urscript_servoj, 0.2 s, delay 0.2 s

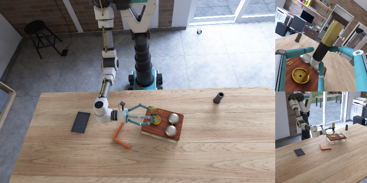R joints 31 1 1 73 89 -91 12, 622 72 949, 1 100 -3, 100 -1 3, 48, tips 0 -30 199, 26 15 200, -26 15 200. Torso joints 399. Base. Camera 951 65 1808, -49 -9 -86, -2 100 -9
servoj([0.5483, 0.0116, 0.0192, 1.2763, 1.5463, -1.5870, 0.2071])
rq_move(186)
set_thumb([0.000, -0.030, 0.199])
set_index([0.026, 0.015, 0.200])
set_middle([-0.026, 0.015, 0.200])
set_torso([0.399])
set_base([0.000, 0.000, 0.0000])

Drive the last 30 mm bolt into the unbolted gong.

servoj([0.5525, 0.0105, 0.0281, 1.2667, 1.5667, -1.5996, 0.2031])
rq_move(198)
set_thumb([0.000, -0.024, 0.199])
set_index([0.021, 0.012, 0.200])
set_middle([-0.020, 0.012, 0.200])
set_base([0.000, 0.000, 0.0001])
